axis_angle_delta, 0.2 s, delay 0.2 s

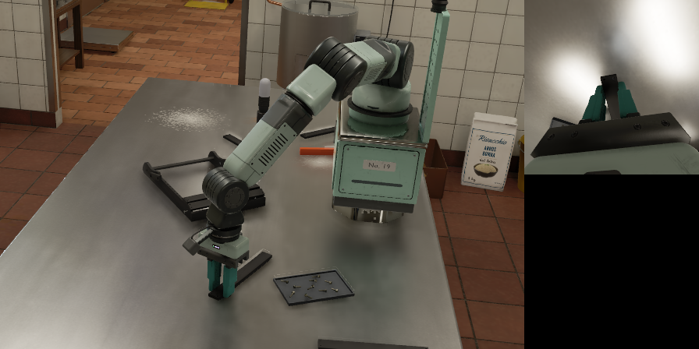R 312 471 16, 0 0 -100, 90 -44 0, 25. Camera 143 1740 874, 7 -90 -42, -99 -11 6

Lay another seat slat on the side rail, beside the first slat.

position: 2.6 -3.0 4.4; rotation: 0.05 -0.03 -1.00 2.8; gripper: 1.8
